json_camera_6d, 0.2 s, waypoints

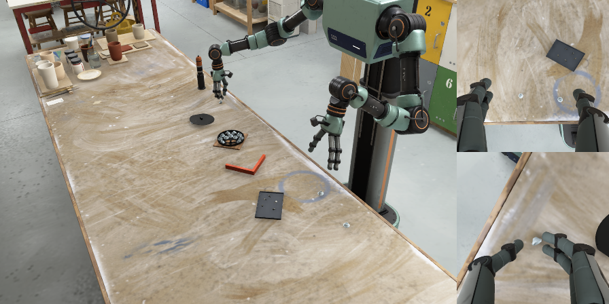R -33 -306 2310, 14 86 49, -47 49 -73, 29, tips 0 -24 145, 12 23 146, -12 23 147. L 312 15 1444, -22 92 33, -31 -38 87, 126, tips 0 75 145, 12 -74 147, -12 -74 147. Base. Camera 1108, -6 -82 -57
{"right": {"position": [-0.033, -0.306, 2.310], "rotation": [0.873, 0.122, -0.472, -0.466, 0.494, -0.734], "gripper": 0.029, "thumb": [0.000, -0.024, 0.145], "index": [0.012, 0.023, 0.146], "middle": [-0.012, 0.023, 0.147]}, "left": {"position": [0.312, 0.015, 1.444], "rotation": [-0.926, -0.087, -0.368, -0.310, -0.381, 0.871], "gripper": 0.126, "thumb": [0.000, 0.075, 0.145], "index": [0.012, -0.074, 0.147], "middle": [-0.012, -0.074, 0.147]}, "base": [0.000, 0.000, 0.000]}

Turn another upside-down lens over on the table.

{"right": {"position": [-0.038, -0.303, 2.311], "rotation": [0.993, -0.120, 0.006, 0.072, 0.551, -0.832], "gripper": 0.029, "thumb": [0.000, -0.024, 0.145], "index": [0.012, 0.022, 0.147], "middle": [-0.012, 0.022, 0.147]}, "left": {"position": [0.312, 0.016, 1.444], "rotation": [-0.926, -0.090, -0.367, -0.309, -0.381, 0.871], "gripper": 0.126, "thumb": [0.000, 0.075, 0.145], "index": [0.012, -0.074, 0.147], "middle": [-0.012, -0.074, 0.147]}, "base": [0.000, 0.000, 0.000]}
